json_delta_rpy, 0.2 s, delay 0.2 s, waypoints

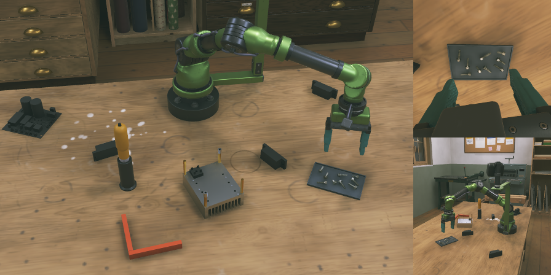R 380 371 112, 10 0 -100, 30 95 3, 83. Camera 1372 -139 1070, -74 10 -66, 13 99 0

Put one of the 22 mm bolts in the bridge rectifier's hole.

{"arm": {"position": {"x": 0.9, "y": -7.1, "z": -7.3}, "rotation": {"roll": 3.8, "pitch": 6.8, "yaw": -1.8}, "grip": 0.46}}
